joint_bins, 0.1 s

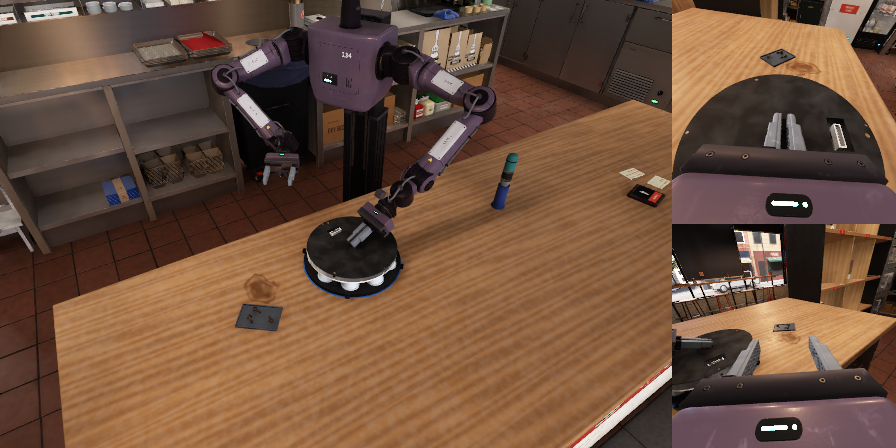R joints 76 31 -131 108 63 -43 -121, 544 6 171, 90 43 -10, 43 -90 0, 70. L joints 65 75 -104 98 9 -1 -102, 594 310 83, 80 -38 -47, -42 -91 1, 7. Torso joints 699. Base. Camera 1435 726 928, -67 -38 -64, -49 87 0

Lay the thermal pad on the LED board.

128 128 128 128 128 128 128 162 127 127 128 127 129 128 128 0 128 128 128 128
